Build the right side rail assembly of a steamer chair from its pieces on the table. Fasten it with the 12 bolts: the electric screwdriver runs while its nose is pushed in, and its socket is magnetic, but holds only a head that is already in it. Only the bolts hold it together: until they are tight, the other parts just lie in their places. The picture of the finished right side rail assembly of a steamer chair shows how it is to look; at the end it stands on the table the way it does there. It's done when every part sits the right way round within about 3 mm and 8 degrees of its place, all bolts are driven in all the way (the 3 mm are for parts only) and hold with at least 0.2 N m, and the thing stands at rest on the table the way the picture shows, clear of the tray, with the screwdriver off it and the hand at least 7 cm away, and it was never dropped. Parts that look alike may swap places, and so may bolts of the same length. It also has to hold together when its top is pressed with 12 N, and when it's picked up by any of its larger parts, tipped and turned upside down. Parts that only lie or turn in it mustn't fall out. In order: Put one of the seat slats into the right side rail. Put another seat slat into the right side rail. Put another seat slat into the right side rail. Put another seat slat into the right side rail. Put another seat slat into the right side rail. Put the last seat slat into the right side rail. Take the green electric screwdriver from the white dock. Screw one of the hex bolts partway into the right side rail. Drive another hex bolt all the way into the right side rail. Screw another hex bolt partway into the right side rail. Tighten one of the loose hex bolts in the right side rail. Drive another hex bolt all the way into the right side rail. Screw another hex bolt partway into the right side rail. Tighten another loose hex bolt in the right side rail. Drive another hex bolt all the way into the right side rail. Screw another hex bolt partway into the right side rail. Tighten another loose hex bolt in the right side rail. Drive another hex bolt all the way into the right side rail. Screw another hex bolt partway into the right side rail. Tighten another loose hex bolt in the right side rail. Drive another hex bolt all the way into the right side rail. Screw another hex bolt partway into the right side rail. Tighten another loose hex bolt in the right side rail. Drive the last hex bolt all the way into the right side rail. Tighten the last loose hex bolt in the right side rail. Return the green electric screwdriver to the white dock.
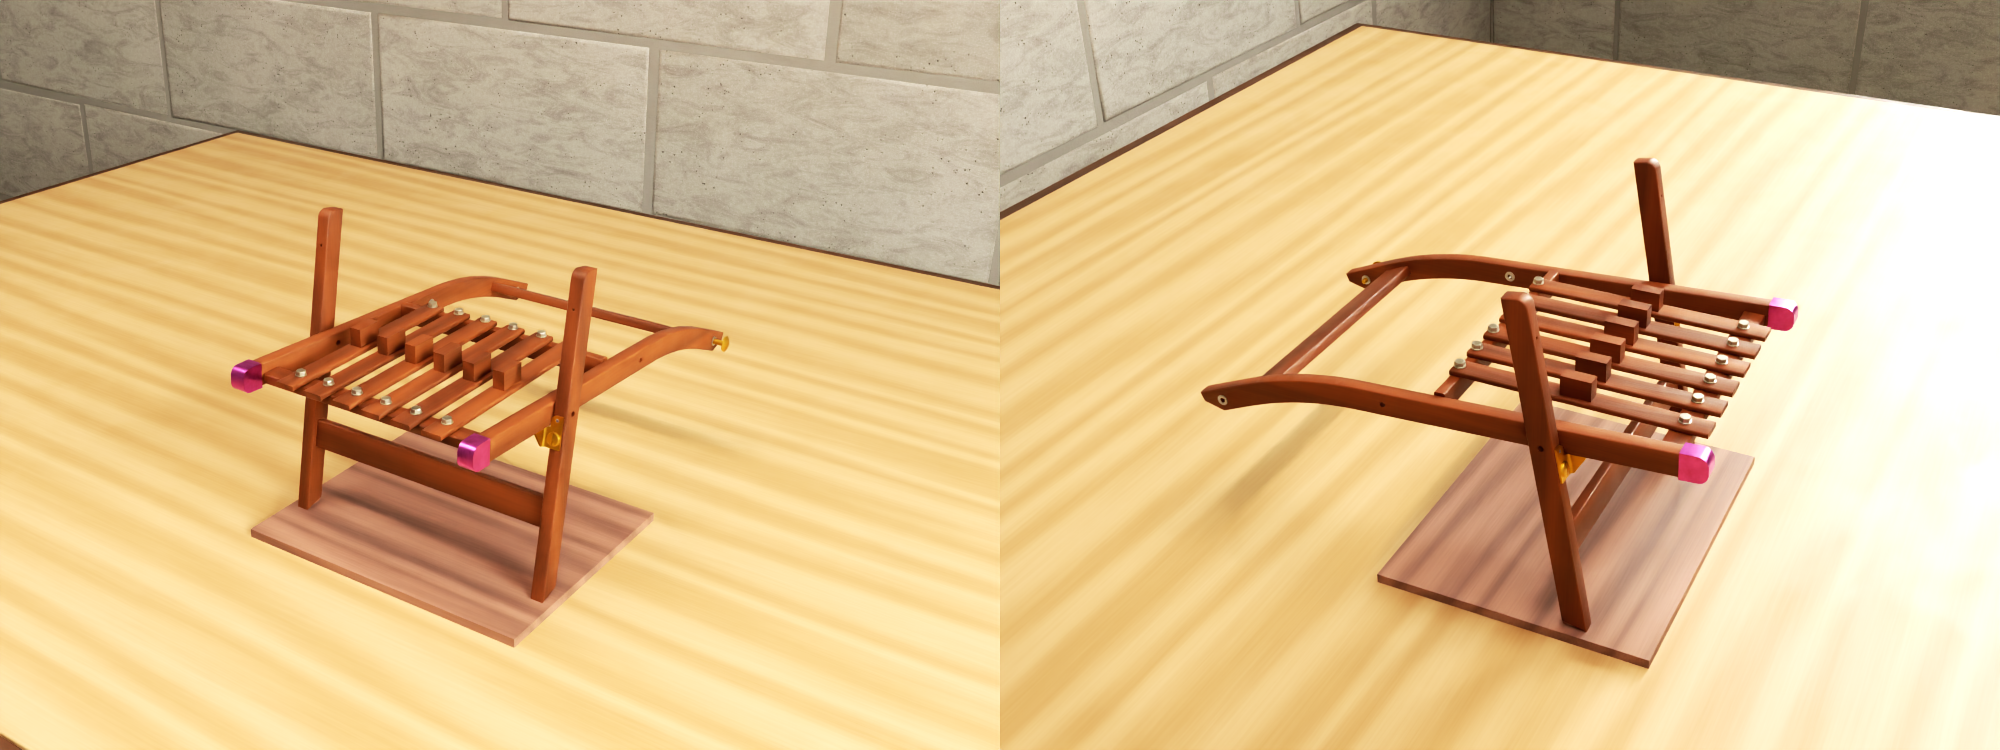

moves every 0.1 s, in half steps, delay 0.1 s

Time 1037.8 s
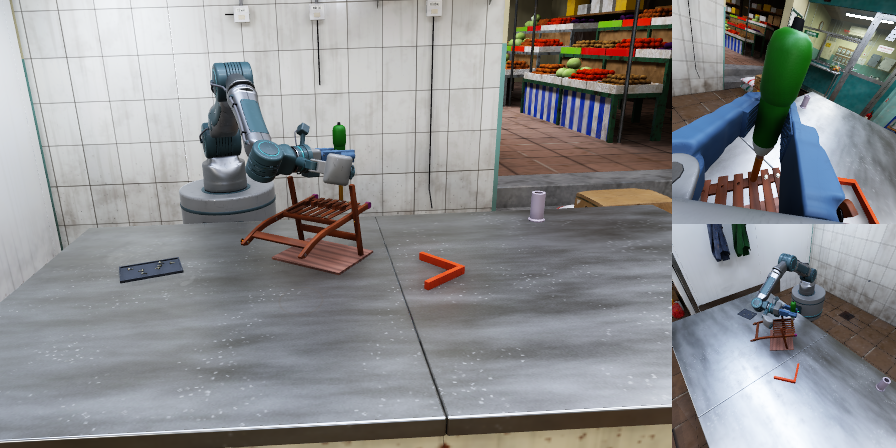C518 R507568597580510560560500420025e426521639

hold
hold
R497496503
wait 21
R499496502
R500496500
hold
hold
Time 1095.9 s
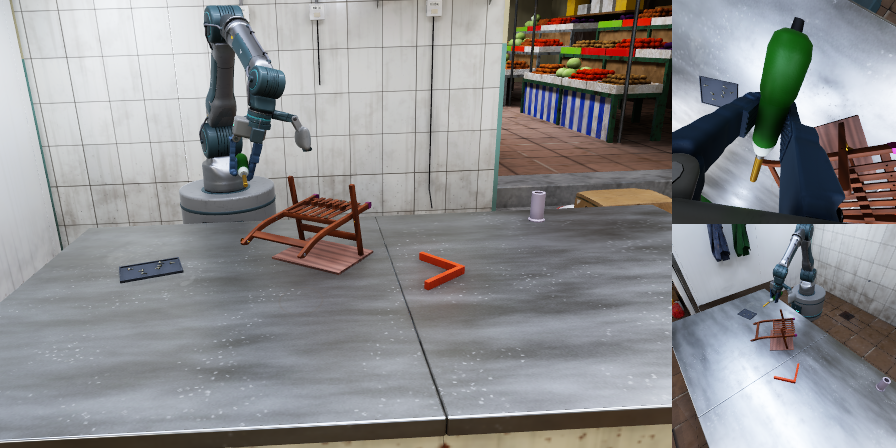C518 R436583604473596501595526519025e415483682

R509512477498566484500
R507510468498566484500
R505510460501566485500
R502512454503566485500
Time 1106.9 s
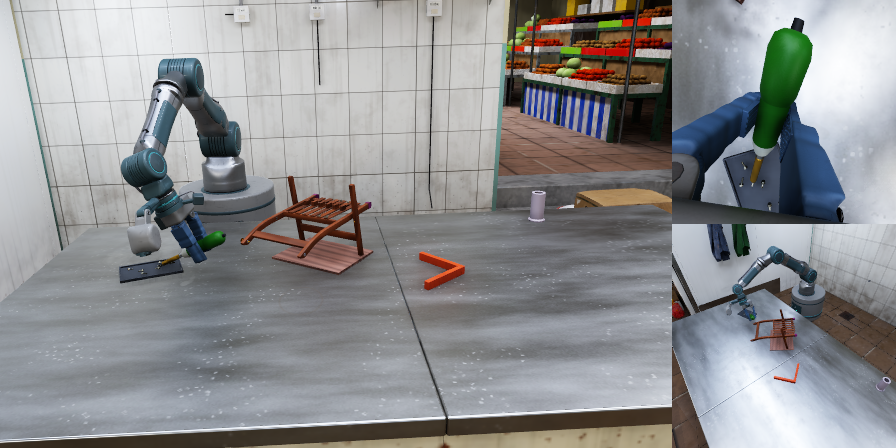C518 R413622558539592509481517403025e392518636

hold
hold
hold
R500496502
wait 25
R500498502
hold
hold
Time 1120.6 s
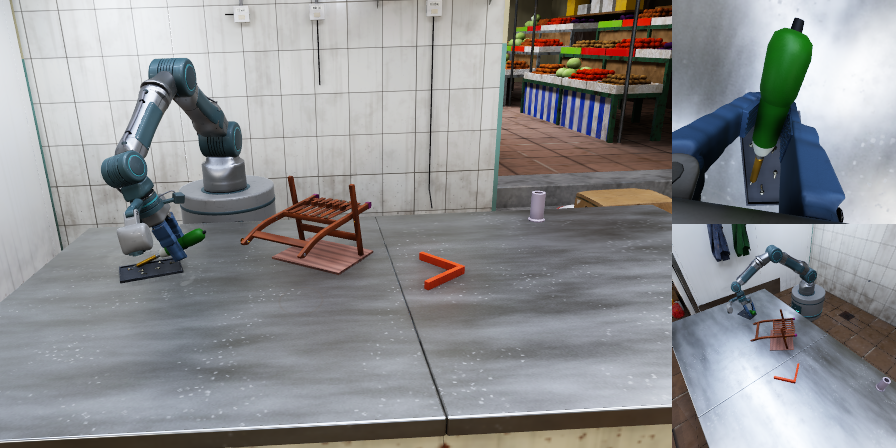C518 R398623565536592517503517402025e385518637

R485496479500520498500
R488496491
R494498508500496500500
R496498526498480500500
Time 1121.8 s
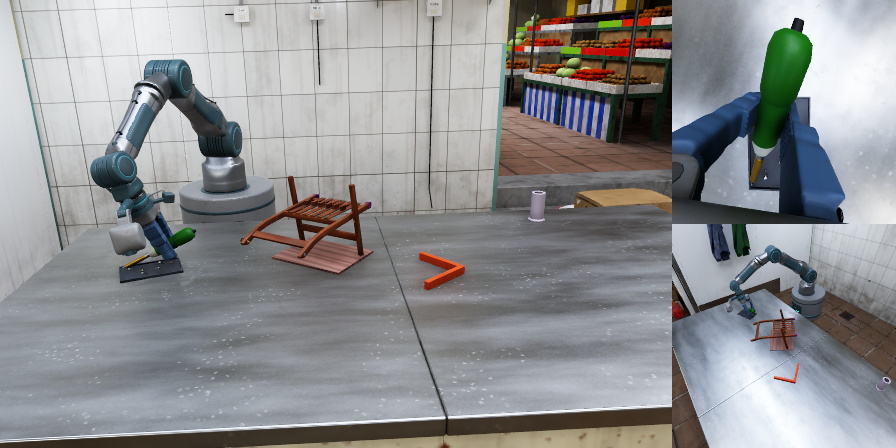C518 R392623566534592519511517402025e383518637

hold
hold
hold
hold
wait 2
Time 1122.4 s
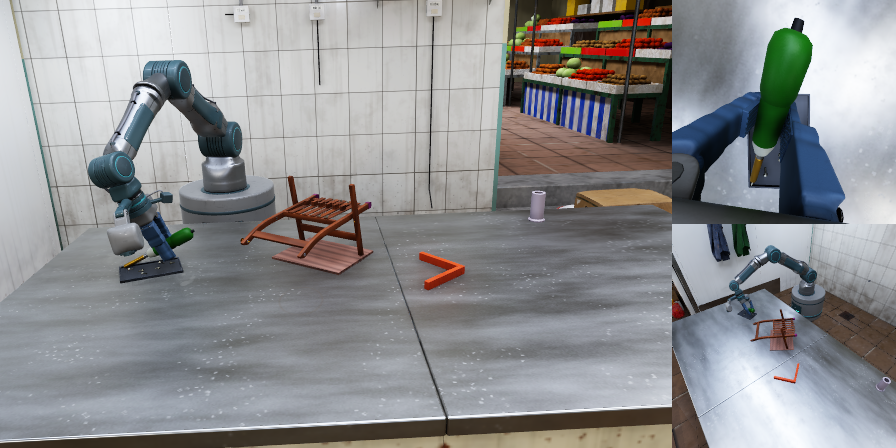C518 R391623566534592519511517402025e383519637

hold
hold
hold
hold
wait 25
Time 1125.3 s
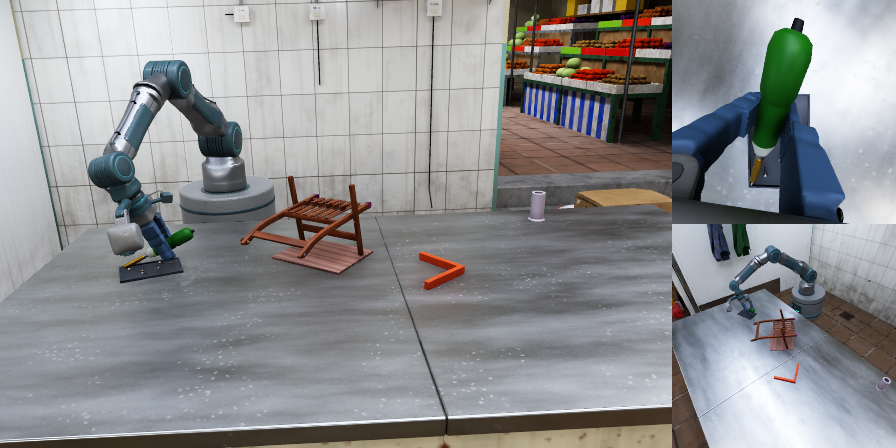C518 R391623566534592519511517402025e383519637

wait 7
R500498502502498500500
R499498504506496499500
R499498506510494500500
R499496506
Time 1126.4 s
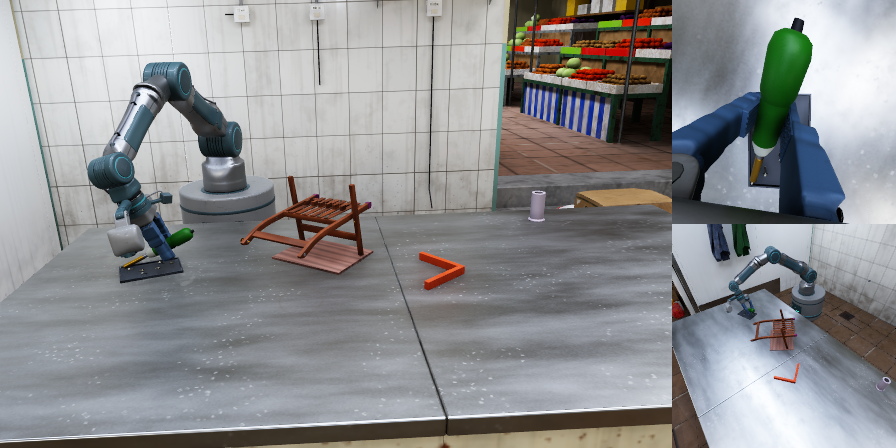C518 R391623566533591524513520403025e383521635

R499496504
R499496502
hold
R498496499491504498500
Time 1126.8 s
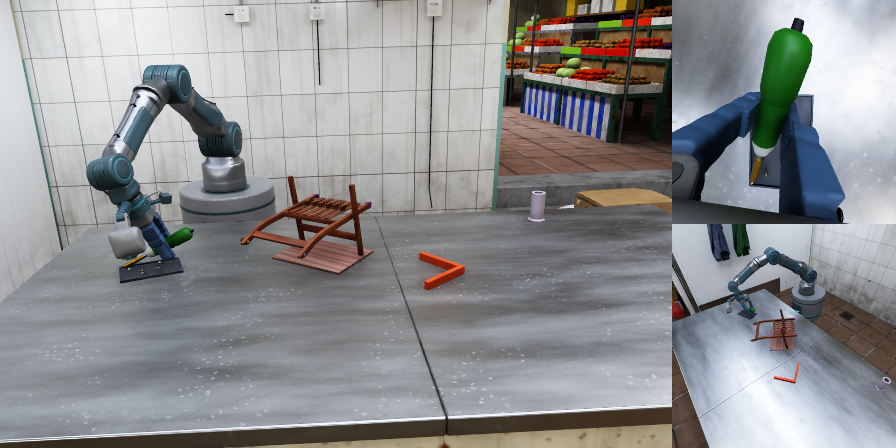C518 R391623567533591525514521403025e383522635

R497496497483508498500
R497494497475512498500
R497494497475512498500
R497494497475512498500
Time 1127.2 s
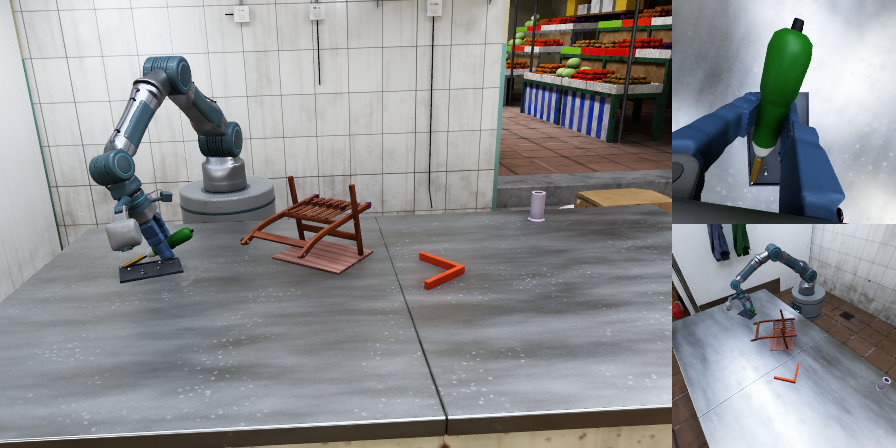C518 R390622565535593509507507401025e382514641

R497494495477512497500
R497494495477514497500
R497494495477514497500
R498494499484508500500
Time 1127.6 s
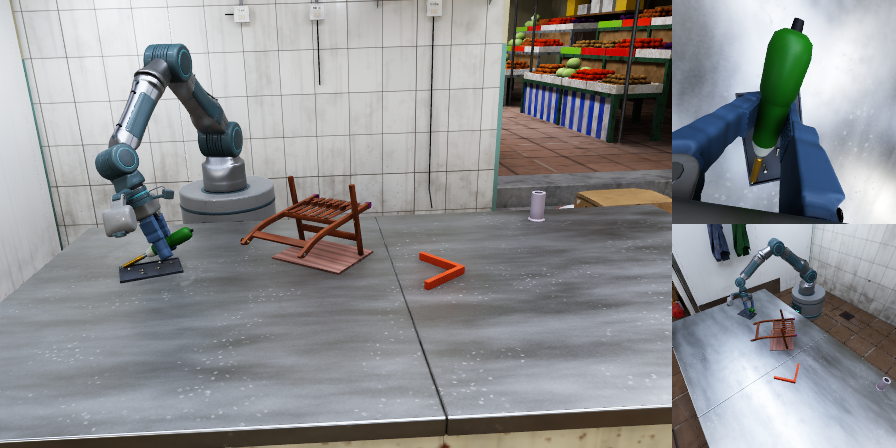C518 R390622564536593490499490400025e382506647

hold
hold
hold
hold
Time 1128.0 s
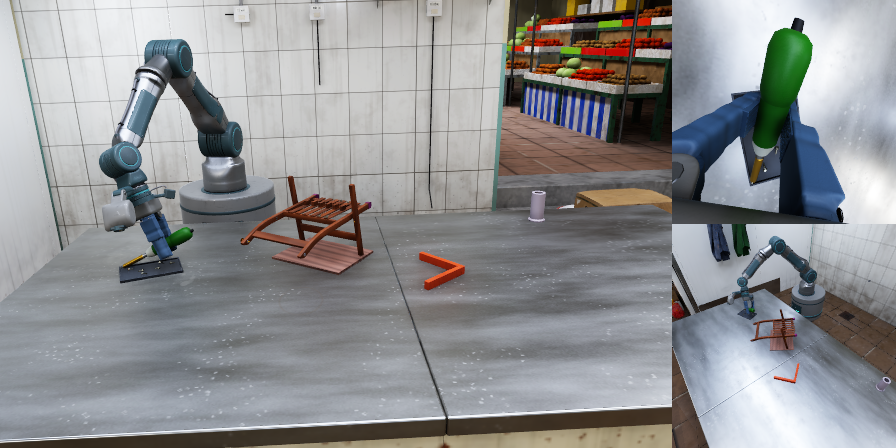C518 R390621564536593487498487401025e382505648

hold
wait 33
R500494502
R503492503
R509486502
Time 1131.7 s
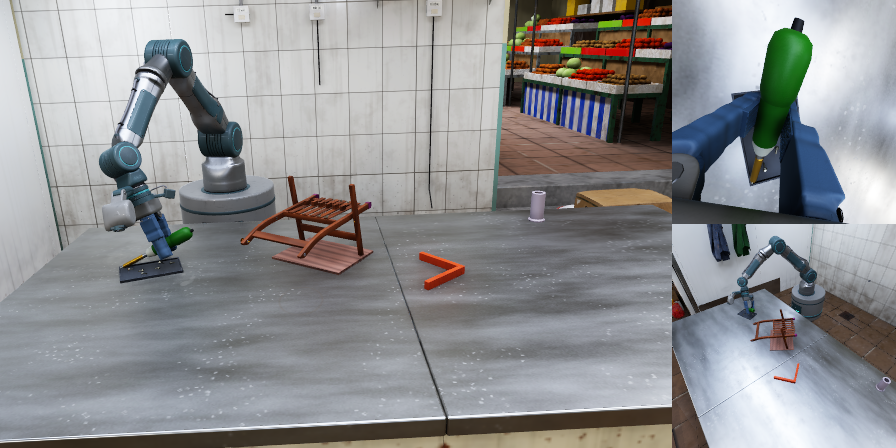C518 R390621564536593487498487401025e382505648

R514480499
R517476494
R516476488
R513480487
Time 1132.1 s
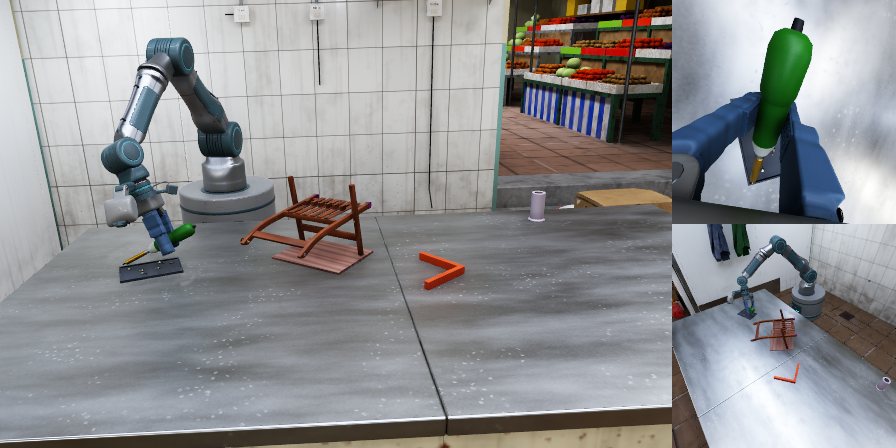C518 R393618562536593487497487401025e384504649

R511482487
R508488492
hold
hold
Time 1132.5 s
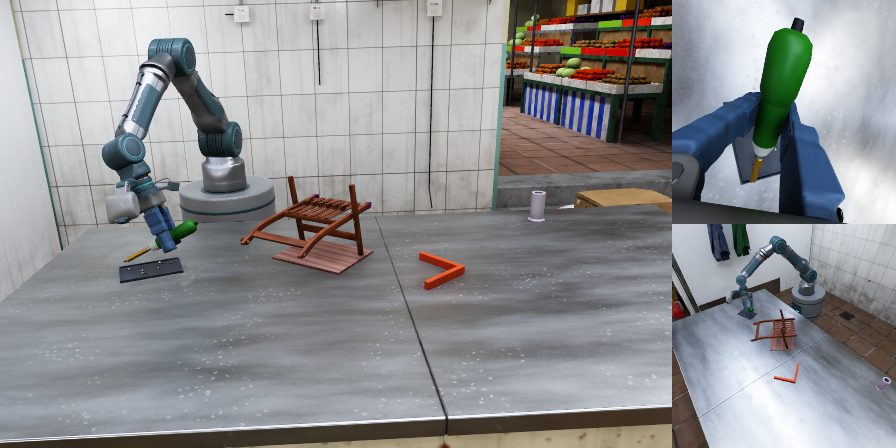C518 R394616560536593487498487401025e384504648

hold
hold
hold
hold
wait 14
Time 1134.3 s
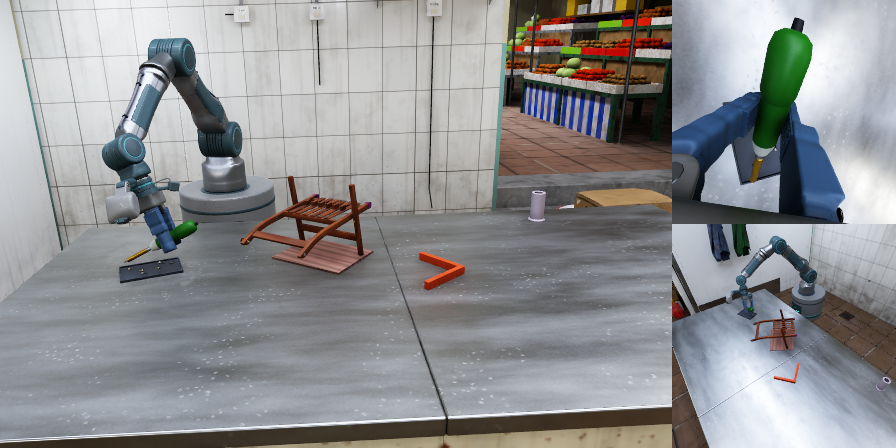C518 R394616560536592487498487401025e384505648

hold
hold
hold
hold
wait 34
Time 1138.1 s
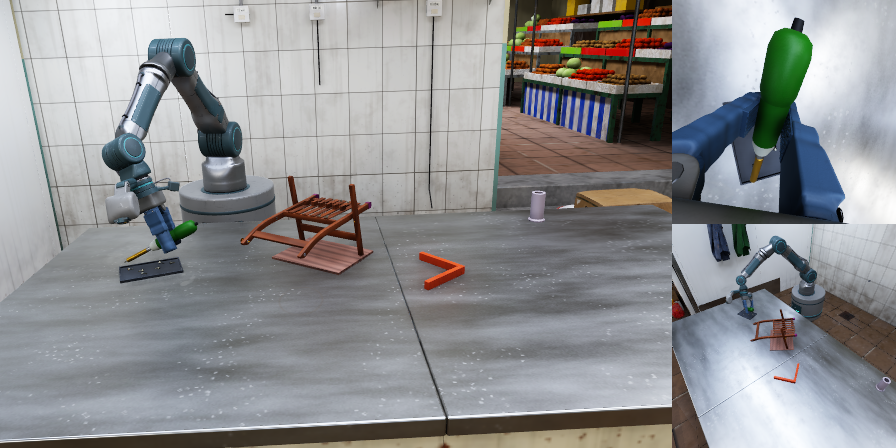C518 R394616560536592487498487401025e384505648

hold
hold
hold
hold
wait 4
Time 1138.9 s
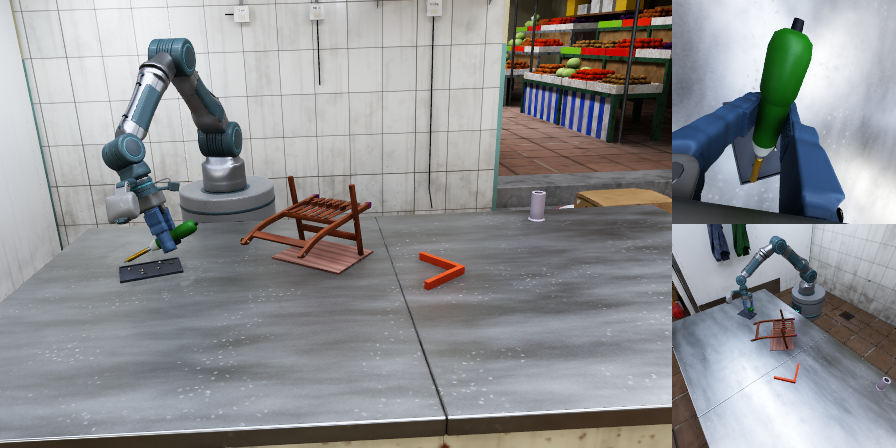C518 R394616560536592487498487401025e384505648

hold
hold
hold
hold
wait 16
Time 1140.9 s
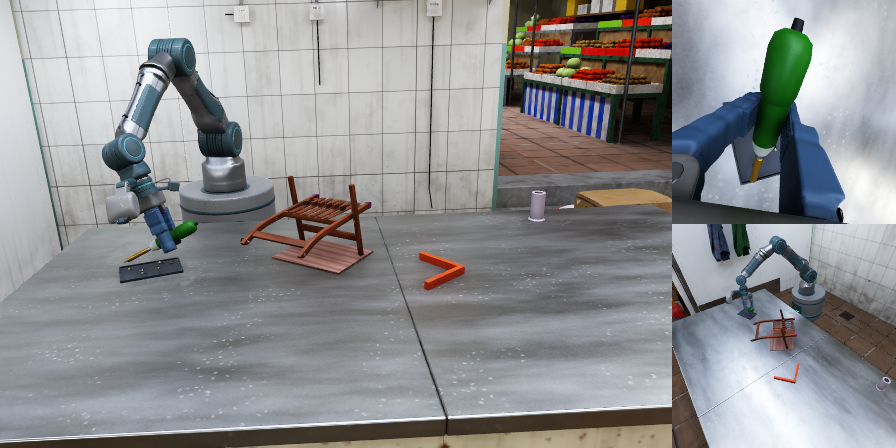C518 R394616560536592487498487401025e384505648

hold
hold
hold
hold
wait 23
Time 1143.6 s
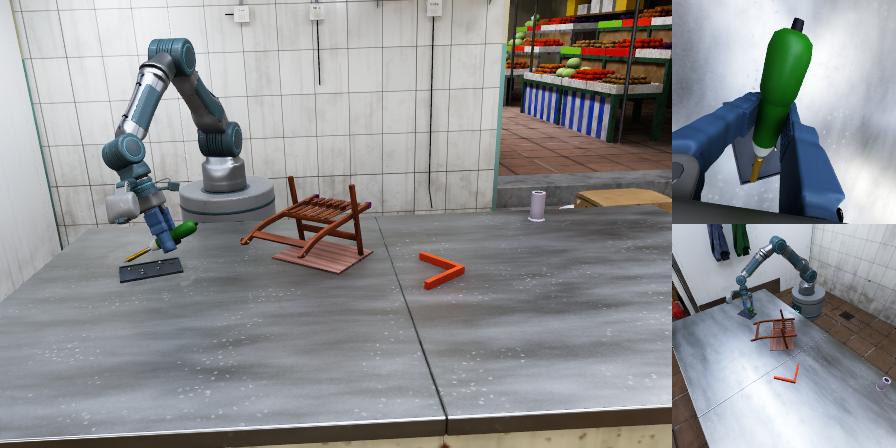C518 R394616560536592487498487401025e384505648

hold
hold
hold
hold
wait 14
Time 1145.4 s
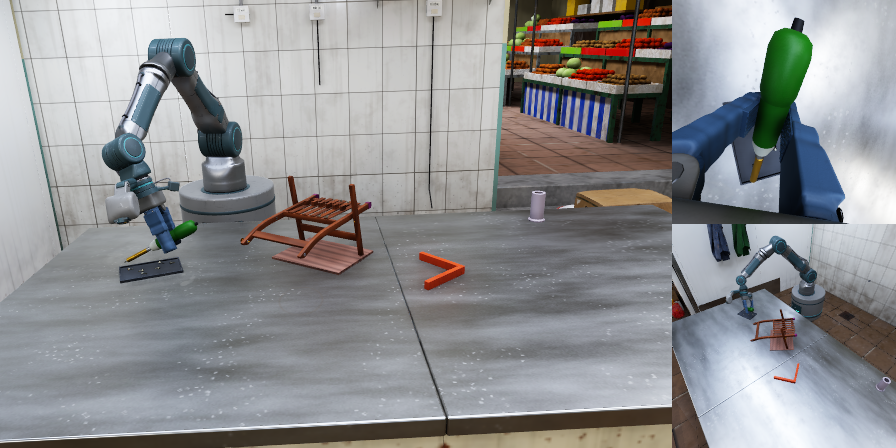C518 R394616560536592487498487401025e384505648

hold
hold
hold
hold
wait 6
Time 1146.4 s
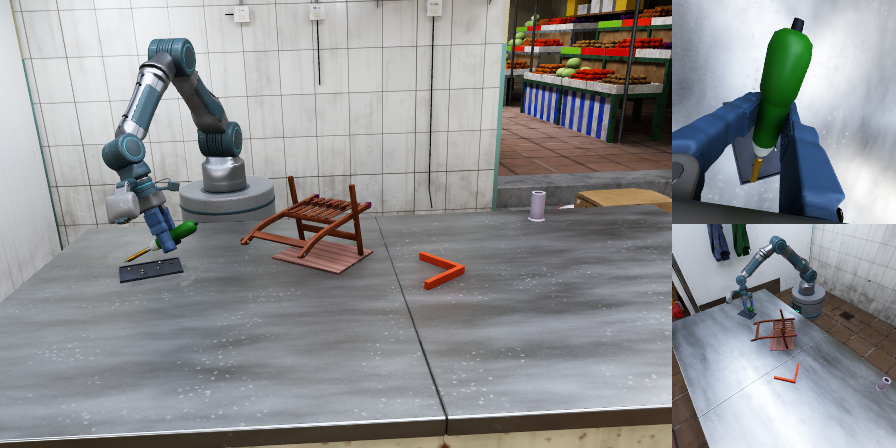C518 R394616560536592487498487401025e384505648

hold
hold
hold
hold
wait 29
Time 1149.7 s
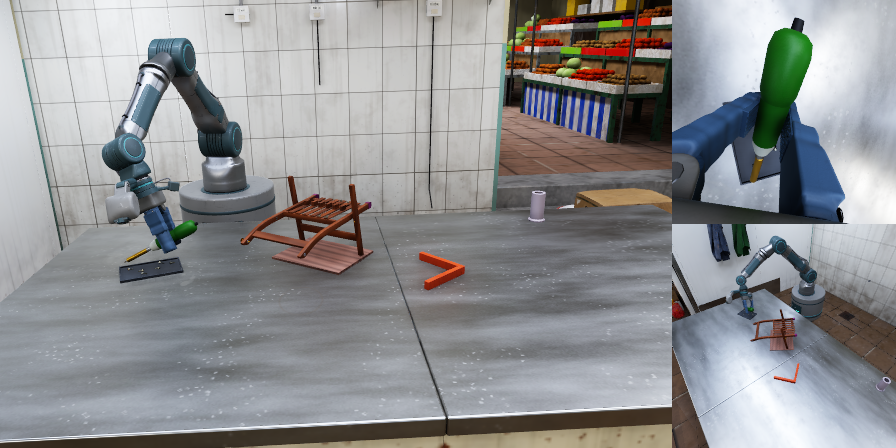C518 R394616560536592487498487401025e384505648

hold
hold
hold
hold
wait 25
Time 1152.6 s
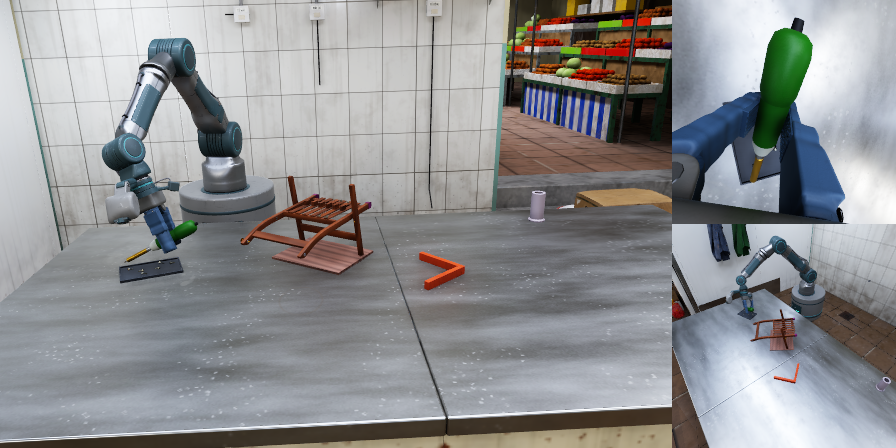C518 R394616560536592487498487401025e384505648

hold
hold
hold
hold
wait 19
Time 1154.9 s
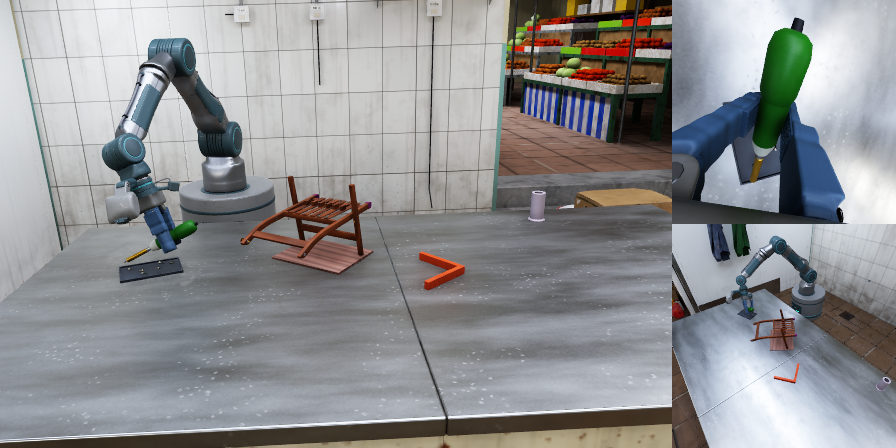C518 R394616560536592487498487401025e384505648

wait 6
R505494503
R519490504
R540482503
R564470503501500496500
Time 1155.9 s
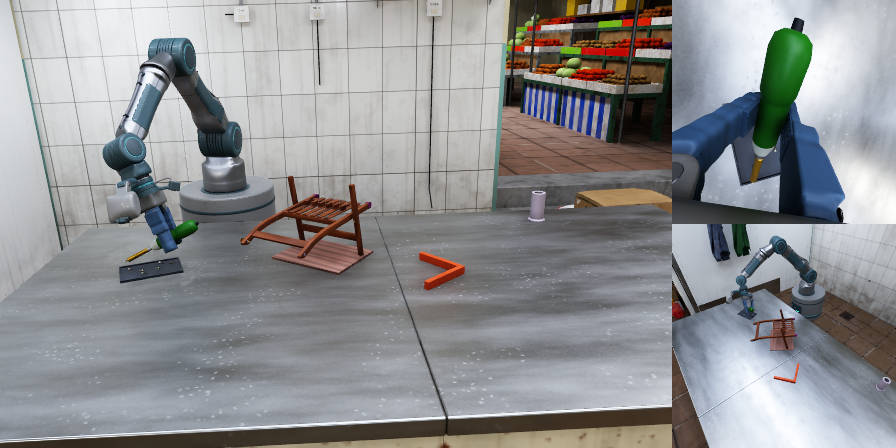C518 R396616560536592487498487401025e385504648

R581458506502500489500
R587446504502500481500
R589436504502500475500
R587430502503500470500
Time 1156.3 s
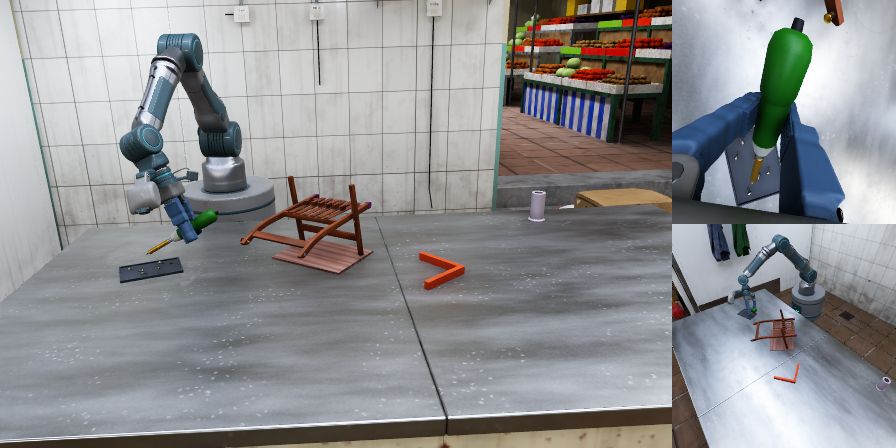C518 R413607561543589488496488401025e391501651

R587426504503500470500
R588426506503498470500
R590426506503498470500
R590428506503498470500
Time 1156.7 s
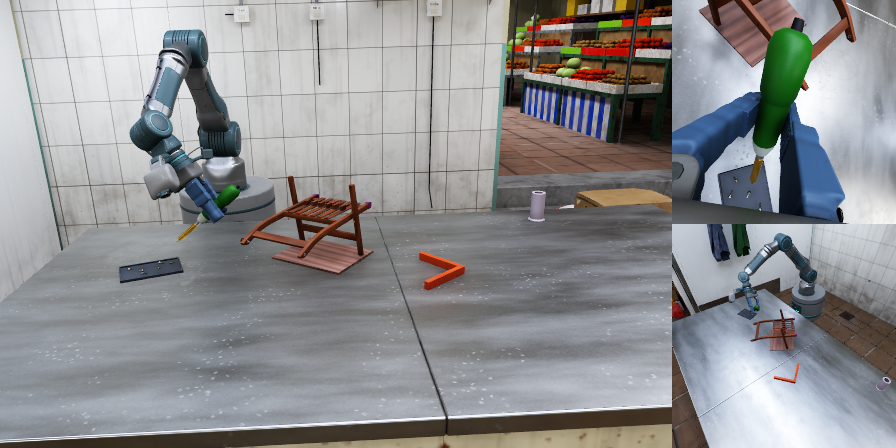C518 R430593561560579490494492400025e395499653

R588426506503498469500
R590426508501498469500
R588426506501500469500
R590426506501500469500
